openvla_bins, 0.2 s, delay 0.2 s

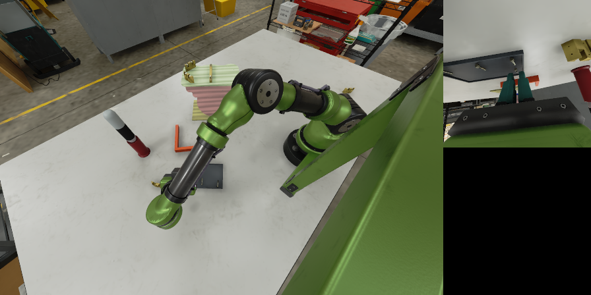R -126 85 531, -1 -24 97, -100 2 -1, 11. Camera 1291, 0 -51 -86

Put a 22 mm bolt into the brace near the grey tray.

129 128 129 128 124 121 30
